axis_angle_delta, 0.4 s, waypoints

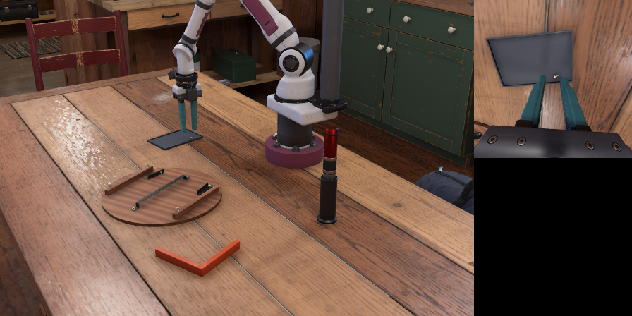R 203 -282 802, 0 1 -100, -100 -1 0, 25. Camera 964 1347 1509, -45 -79 -41, -86 50 -2

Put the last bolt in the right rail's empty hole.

position: -0.4 -0.3 -1.5; rotation: -0.08 -0.01 1.00 1.7
